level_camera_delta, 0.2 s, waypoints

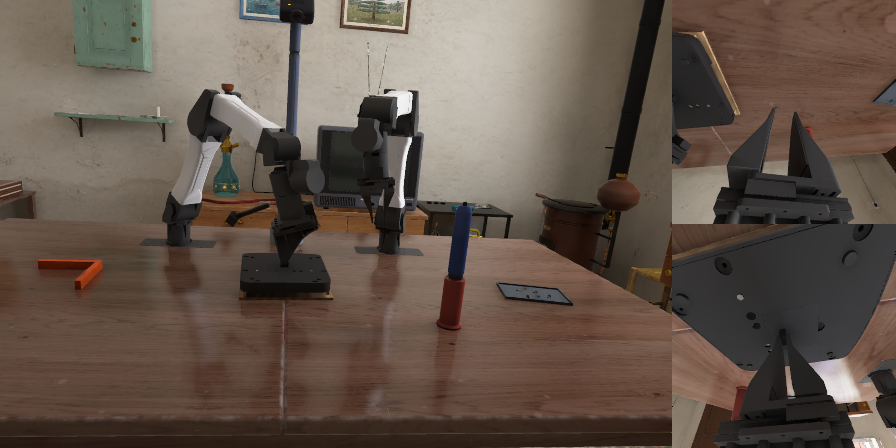R -97 330 1008, 27 96 4, -15 0 99, 7. L 116 236 1078, 12 97 -20, 99 -13 -6, 24. Camera 386, 2 23 97, 100 -7 0

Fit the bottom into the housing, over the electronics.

R500500500500500500515 L500500500500500500500
